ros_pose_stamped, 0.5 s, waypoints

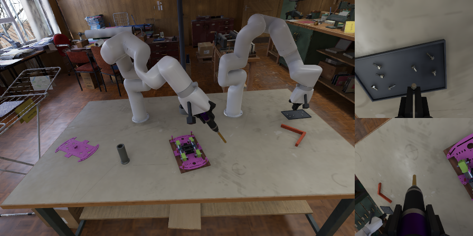R 517 89 289, -7 50 -86, -36 -82 -45, 31. L 122 709 64, -18 -2 -98, -13 -99 4, 2. Camera 1165 10 724, -83 -6 -55, -2 100 -8
right_pose: {position: {x: 0.5168, y: 0.0889, z: 0.2889}, orientation: {x: -0.950, y: 0.168, z: 0.081, w: 0.251}}
right_gripper: {position: 0.0311}
left_pose: {position: {x: 0.1219, y: 0.7085, z: 0.0638}, orientation: {x: 0.994, y: -0.068, z: -0.090, w: 0.015}}
left_gripper: {position: 0.0020}

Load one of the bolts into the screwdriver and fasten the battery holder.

right_pose: {position: {x: 0.5169, y: 0.0890, z: 0.2898}, orientation: {x: -0.950, y: 0.168, z: 0.081, w: 0.252}}
right_gripper: {position: 0.0000}
left_pose: {position: {x: 0.2365, y: 0.5644, z: 0.0786}, orientation: {x: 0.948, y: -0.253, z: 0.045, w: 0.186}}
left_gripper: {position: 0.0002}
